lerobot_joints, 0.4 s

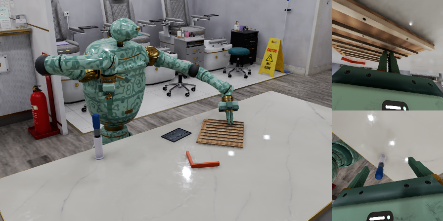R joints 148 64 -122 106 -108 115 -51, 465 -361 281, 0 0 -100, 76 -65 0, 110. L joints 67 54 -63 71 112 -53 151, 654 341 34, 49 -45 -75, 70 71 3, 6. Torso joints 239. Base. Camera 1573 -1184 816, -63 68 -38, 73 68 0
{"right_j1.pos": 147.6, "right_j2.pos": 63.9, "right_j3.pos": -122.4, "right_j4.pos": 105.7, "right_j5.pos": -108.1, "right_j6.pos": 115.4, "right_j7.pos": -51.4, "right_grip.pos": 100, "left_j1.pos": 66.5, "left_j2.pos": 53.7, "left_j3.pos": -63.4, "left_j4.pos": 71.3, "left_j5.pos": 111.5, "left_j6.pos": -52.9, "left_j7.pos": 150.7, "left_grip.pos": 6, "t1.pos": 238.9, "forward.pos": 0.0, "left.pos": 0.0, "turn_left.pos": 0.0}

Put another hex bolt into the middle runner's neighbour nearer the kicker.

{"right_j1.pos": 147.7, "right_j2.pos": 63.9, "right_j3.pos": -122.5, "right_j4.pos": 105.9, "right_j5.pos": -108.2, "right_j6.pos": 115.4, "right_j7.pos": -51.3, "right_grip.pos": 100, "left_j1.pos": 66.3, "left_j2.pos": 53.6, "left_j3.pos": -63.4, "left_j4.pos": 71.3, "left_j5.pos": 111.5, "left_j6.pos": -52.7, "left_j7.pos": 150.5, "left_grip.pos": 0, "t1.pos": 238.9, "forward.pos": 0.0, "left.pos": 0.0, "turn_left.pos": 0.0}
